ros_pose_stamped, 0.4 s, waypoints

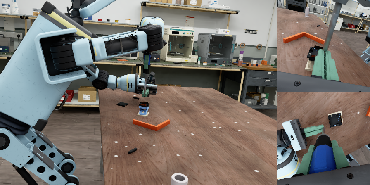R 507 33 249, -1 -1 -100, -50 -87 1, 33. L 513 40 91, -49 -86 -13, -87 50 0, 2. Base. Camera 6 -1199 422, 35 91 -23, 94 -34 7
right_pose: {position: {x: 0.5074, y: 0.0326, z: 0.2486}, orientation: {x: 0.966, y: -0.258, z: -0.002, w: 0.004}}
right_gripper: {position: 0.0325}
left_pose: {position: {x: 0.5132, y: 0.0399, z: 0.0913}, orientation: {x: 0.376, y: -0.649, z: 0.331, w: 0.572}}
left_gripper: {position: 0.0018}
base: {forward: 0.0000, left: 0.0000, turn_left: 0.000}

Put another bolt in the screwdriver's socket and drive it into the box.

right_pose: {position: {x: 0.5075, y: 0.0326, z: 0.2479}, orientation: {x: 0.966, y: -0.258, z: -0.001, w: 0.002}}
right_gripper: {position: 0.0013}
left_pose: {position: {x: 0.5126, y: 0.0399, z: 0.0910}, orientation: {x: 0.377, y: -0.649, z: 0.331, w: 0.572}}
left_gripper: {position: 0.0168}
